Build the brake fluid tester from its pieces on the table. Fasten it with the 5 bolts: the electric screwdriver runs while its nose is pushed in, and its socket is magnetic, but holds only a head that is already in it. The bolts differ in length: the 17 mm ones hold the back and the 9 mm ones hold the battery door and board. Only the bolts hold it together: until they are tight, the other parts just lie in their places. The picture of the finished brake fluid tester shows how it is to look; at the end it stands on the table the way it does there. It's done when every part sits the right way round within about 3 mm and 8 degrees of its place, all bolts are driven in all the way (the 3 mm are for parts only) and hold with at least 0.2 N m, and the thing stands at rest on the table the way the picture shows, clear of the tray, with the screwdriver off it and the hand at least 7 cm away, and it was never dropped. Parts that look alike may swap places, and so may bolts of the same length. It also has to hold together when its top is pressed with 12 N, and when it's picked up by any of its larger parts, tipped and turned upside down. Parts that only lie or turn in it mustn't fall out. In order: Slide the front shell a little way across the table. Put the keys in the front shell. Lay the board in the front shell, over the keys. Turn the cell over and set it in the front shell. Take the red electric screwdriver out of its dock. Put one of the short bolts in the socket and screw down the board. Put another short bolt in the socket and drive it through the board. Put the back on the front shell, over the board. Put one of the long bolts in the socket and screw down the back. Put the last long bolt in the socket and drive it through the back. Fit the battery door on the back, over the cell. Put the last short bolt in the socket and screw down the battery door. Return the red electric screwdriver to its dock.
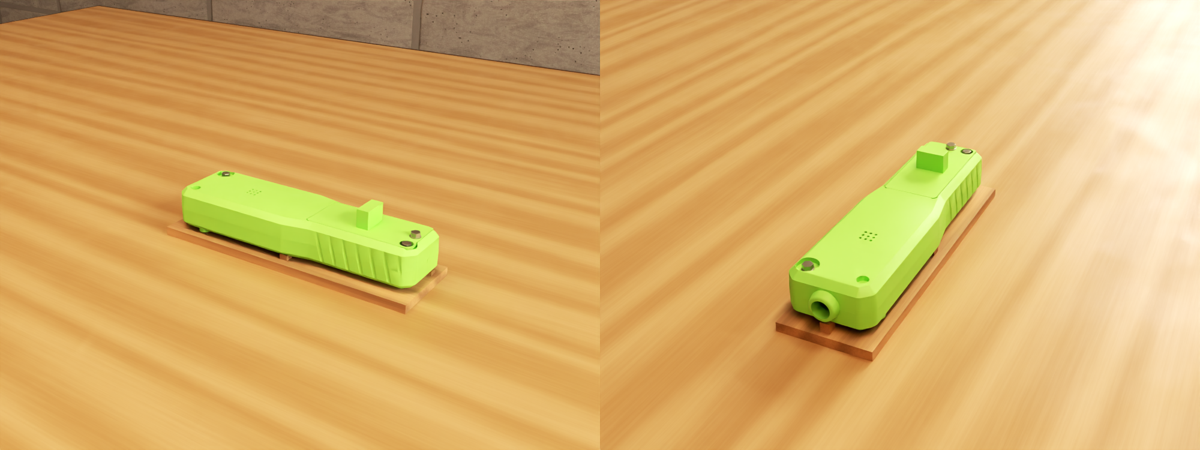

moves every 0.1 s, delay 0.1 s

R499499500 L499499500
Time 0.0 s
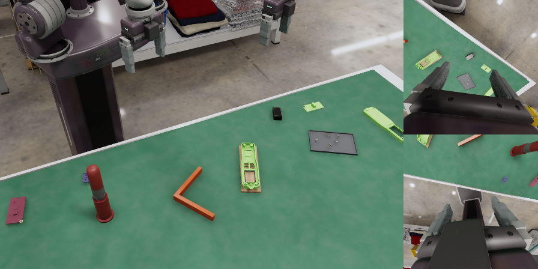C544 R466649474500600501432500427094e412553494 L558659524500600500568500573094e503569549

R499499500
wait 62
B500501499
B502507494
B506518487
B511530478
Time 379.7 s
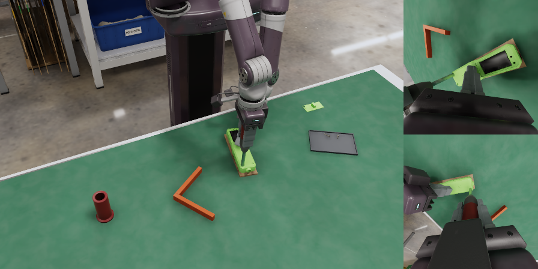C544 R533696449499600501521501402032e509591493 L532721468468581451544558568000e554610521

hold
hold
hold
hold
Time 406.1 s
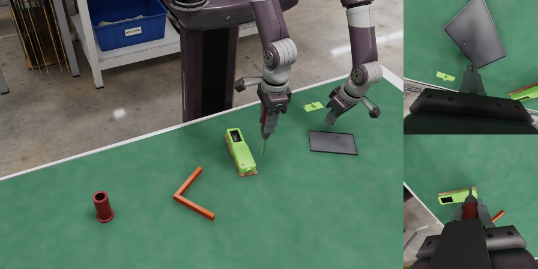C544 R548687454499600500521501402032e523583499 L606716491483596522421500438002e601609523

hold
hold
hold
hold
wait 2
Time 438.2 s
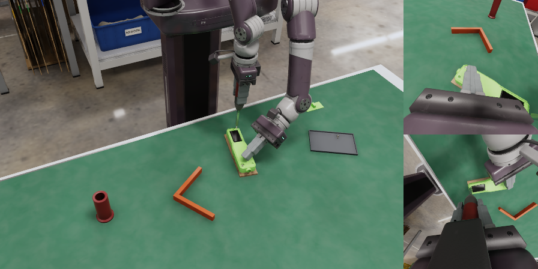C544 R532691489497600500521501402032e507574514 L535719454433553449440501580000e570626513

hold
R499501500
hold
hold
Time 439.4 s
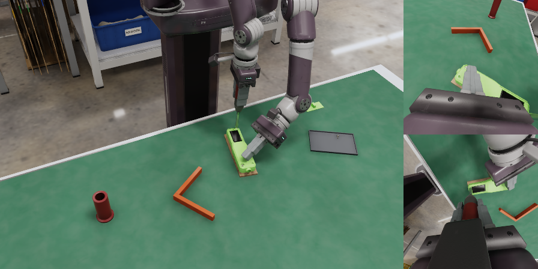C544 R532693489497600500521501402032e508576513 L535719454433553449440501580000e570626513

R499502501
R499503501
R499504501
R499504501 L499504502
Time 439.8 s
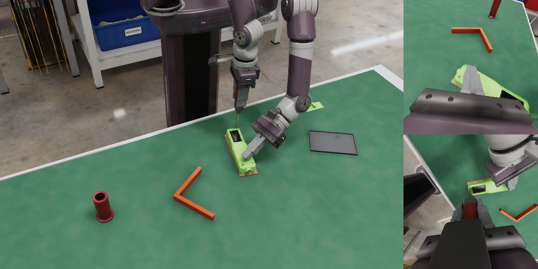C544 R532694489497600500521501402032e508576513 L535719454433554449440501580000e570626513

R499504501
R499504501
hold
R499503501
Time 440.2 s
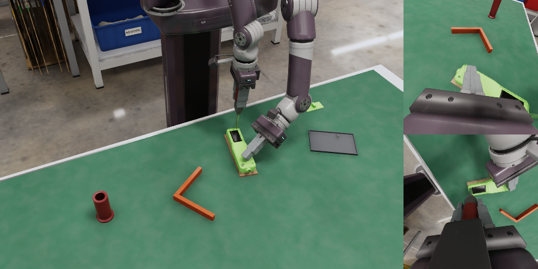C544 R532695489497600500521501402032e509577513 L535719454433554449440501580000e570626513

hold
hold
R499503501
hold
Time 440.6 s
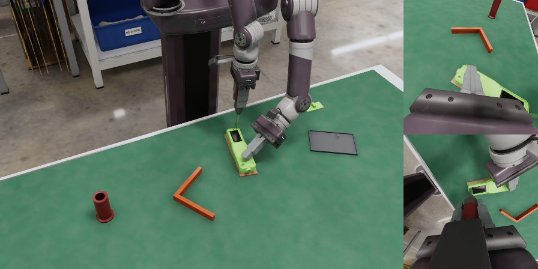C544 R532695489497600500522501402032e509577513 L535719454433553449440501580000e570626513

hold
R499503501
hold
R499503501
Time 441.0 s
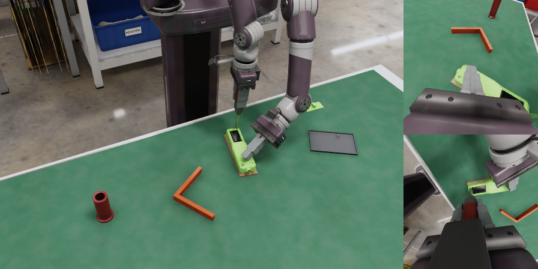C544 R532695489497600500521501402032e509577513 L535719454433553449440501580000e570626513

hold
R499503501
hold
R500504501
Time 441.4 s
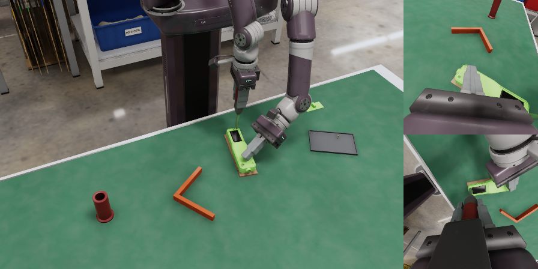C544 R532695489497600500522501402032e509577513 L535719454433553449440501580000e570626513

hold
hold
R499503501
hold
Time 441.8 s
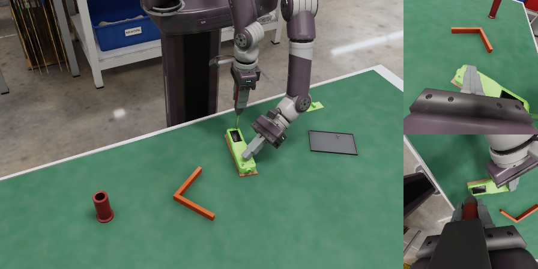C544 R532695489497600500522501402032e509578513 L535719454433554449440501580000e570626513

hold
hold
R500503501
hold
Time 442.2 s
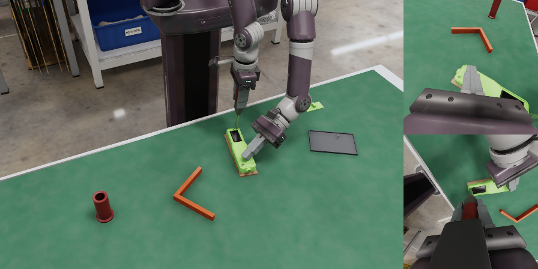C544 R532695489497600500522501402032e509578513 L535719454433554449440501580000e570626513

R499503501
R499504501
hold
hold
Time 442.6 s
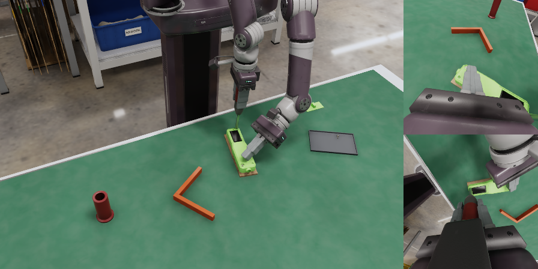C544 R532696489497600500522501402032e509578513 L535719454433554449440501580000e570626513

hold
hold
R499504500
hold
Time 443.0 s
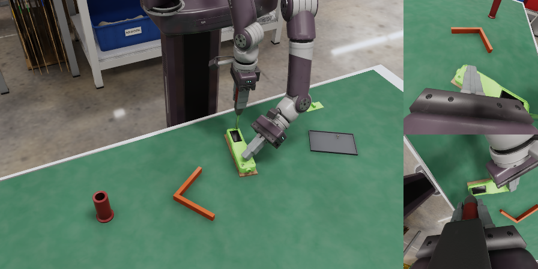C544 R532696489497600500521501402032e509578512 L535719454433554449440501580000e570626513

hold
hold
hold
R499503501
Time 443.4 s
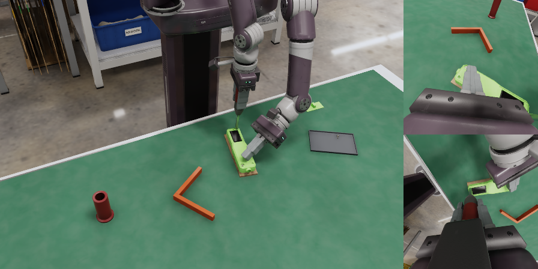C544 R532696489497600501522501402032e509578512 L535719454433554449440501580000e570626513

hold
hold
R499503501
hold
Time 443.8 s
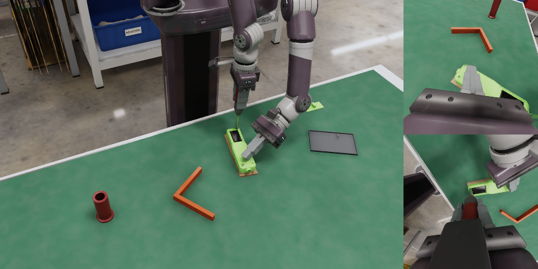C544 R532696489497600501522501402032e509578512 L535719454433554449440501580000e570626513

hold
hold
R499503500
hold
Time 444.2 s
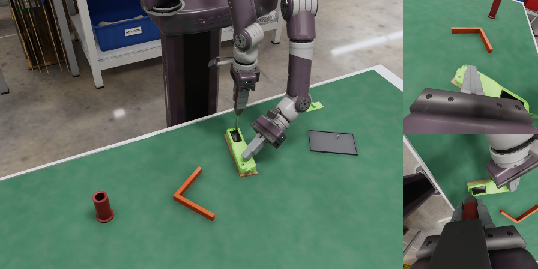C544 R532696489497600500522501402032e509578512 L535719454433554449440501580000e570626513

hold
R499503501
hold
hold
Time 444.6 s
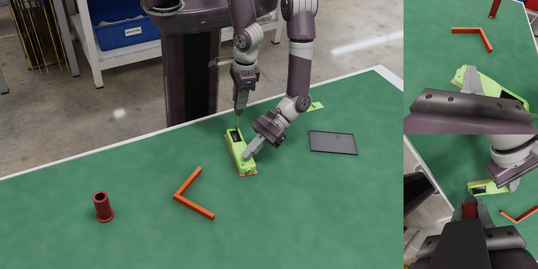C544 R532696489497600500523501403032e509578512 L535719454433554449440501580000e570626513

hold
hold
hold
R499501501
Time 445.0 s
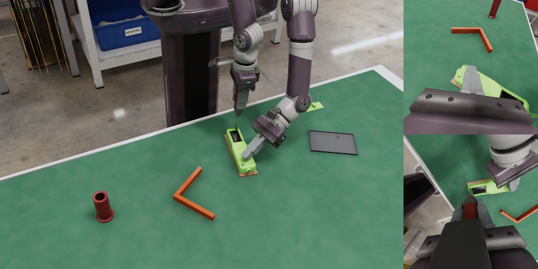C544 R532696489497600500522501402032e509578512 L535719454433554449440501580000e570626513

R499499500
R500496500
R500493501
R499487501
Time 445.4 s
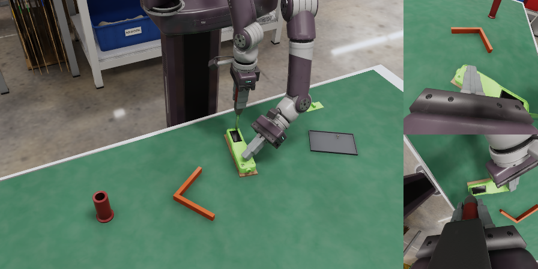C544 R532695489497600501522501402032e509577512 L535719454433553449440501580000e570626513

R499480501
R500481501 L499502503
R500486501 L499500503
R500492501 L500496502
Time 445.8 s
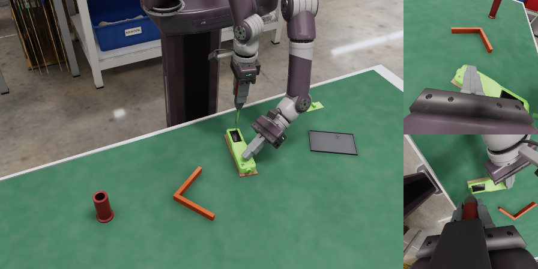C544 R532689489497600500522501402032e507573515 L535719454433554449440501580000e570626513

L500491502
L500485501
L500483501
L499485501
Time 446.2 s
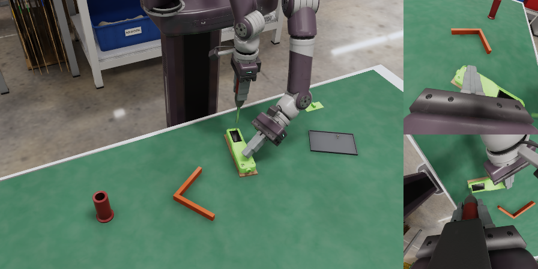C544 R532688489497600501522501402032e506572515 L535716454433554449440500580000e570622513

L499488501
hold
hold
hold
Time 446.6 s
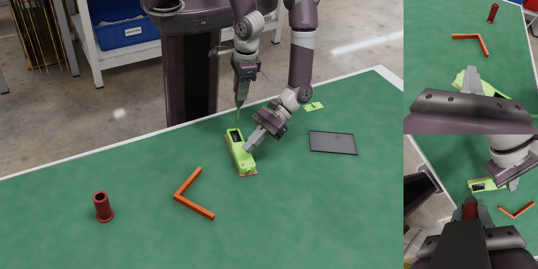C544 R532688489497600501522501402032e506572515 L535711454433555450440500580000e570617513

hold
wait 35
L501498503501499500500
L502498505503499500500
R500498501 L506497510506499500540
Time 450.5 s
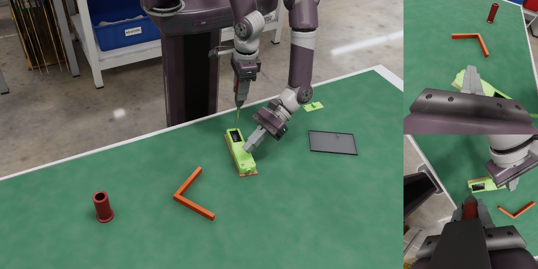C544 R532688489497600501522501402032e506572515 L535712454433555450440500580000e570617513

L511496516510498499540
L516496523515496499540
L519496529519495498537
L521497534522494497500
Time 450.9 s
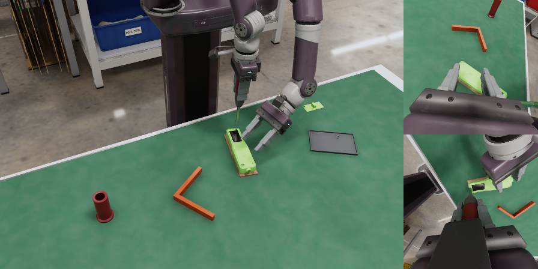C544 R532688489497600501522501402032e506572515 L539711460435562455437489577049e572611514

L524498537523493496500
L526498538523492495500
L528497539523491494500
L530498540522490493500
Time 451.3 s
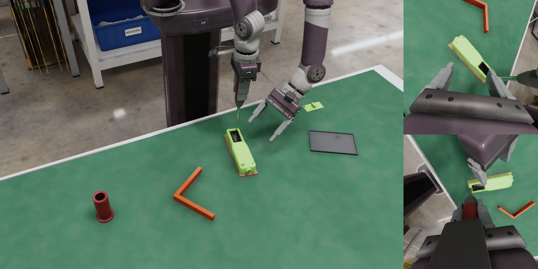C544 R532688489497600501522501402032e506572515 L550710475443577471428470563076e577601516

L532499540521489492500
L533499540520488491500
L534499539518488490500
L535498538517487489500
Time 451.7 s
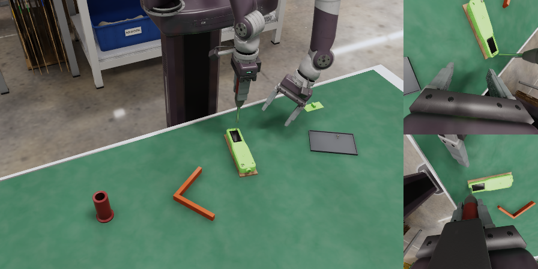C544 R532688489497600501522501402032e506572515 L563709491455588487416463540076e582592519

L535497537515486489500
L535498537513485488500
L535500536512484487500
L535501534510483486500
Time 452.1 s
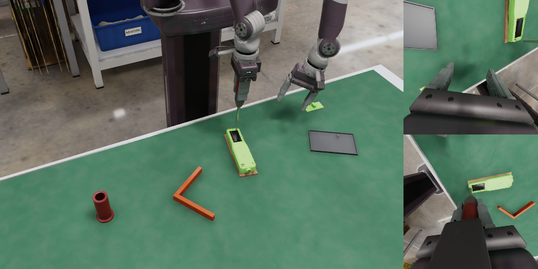C544 R532688489497600501522501402032e506572515 L578709506470595499406471515076e588586523

L535502532507483486500
L532505530505482487500
L528509528502481488500
L523512524500483489500
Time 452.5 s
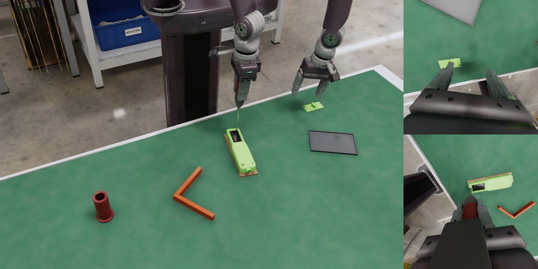C544 R532688489497600501522501402032e506572515 L593710519487599504402488488076e595584527

L519512520499486491500
L513510515499489494500
L507507510499492496500
L503504506499496497500
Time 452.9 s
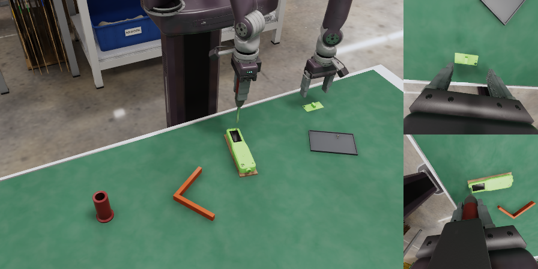C544 R532688489497600501522501402032e506572515 L601715527498600501406498467076e597588533

hold
hold
hold
hold
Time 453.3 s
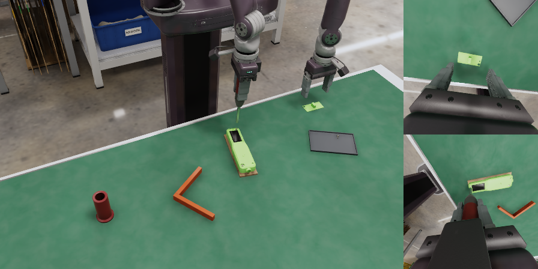C544 R532688489497600501522501402032e506572515 L602716528501600500407501463076e597589536

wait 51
L500500501500499500460
L500503500500500500460
L501507500500500500462
L502514500
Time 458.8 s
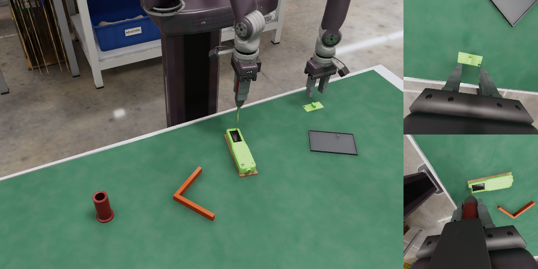C544 R532688489497600501522501402032e506572515 L603716528500600500407500463036e597590535

L503521499
L502521499500501500500
L502517500
L501513500
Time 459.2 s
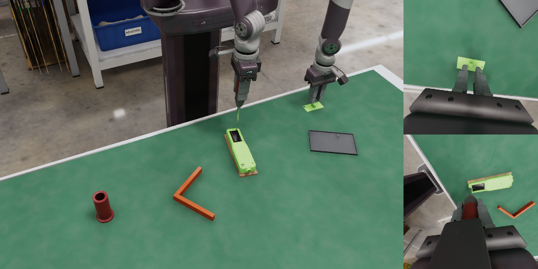C544 R532688489497600500522501402032e506572515 L604724528500600501407500463018e599598534

L500510500
L499506501
L499504500
hold
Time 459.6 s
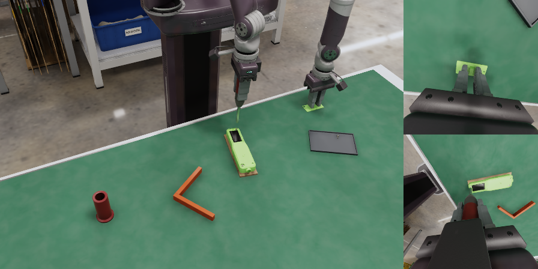C544 R532688489497600501522501402032e506572515 L604729528500600501407500464018e599602534

hold
hold
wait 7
L499499501500500500489
hold
